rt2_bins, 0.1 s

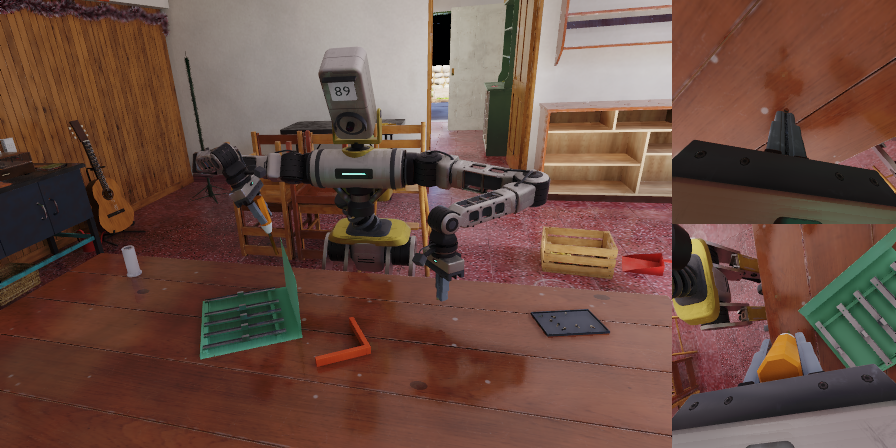R 268 -239 985, -18 38 -91, 98 6 -17, 32. L 360 280 822, -1 1 -100, -79 -61 0, 2. Base. Camera 1347 304 1417, -89 -27 -37, -26 96 -6

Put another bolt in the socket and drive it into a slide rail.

0 128 145 131 126 125 139 203 131 112 129 123 127 102 255 128 128 128
